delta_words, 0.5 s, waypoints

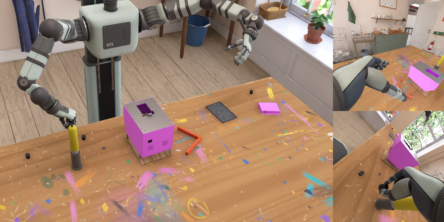R -340 1071 1185, 0 100 0, 98 0 20, 6, tips 13 26 104, 13 52 105, 6 37 56, -8 35 50. L 346 828 1443, -76 61 -21, -27 0 96, 81, tips 13 10 103, 18 -89 104, 3 -89 105, -11 -90 102. Base. Camera 1218, 4 63 78, 100 -7 0

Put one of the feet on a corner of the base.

R right 134 up 66 near 20 cw 8 close 6t501506498i501493498m500500500r500500500 L right 0 B500500500
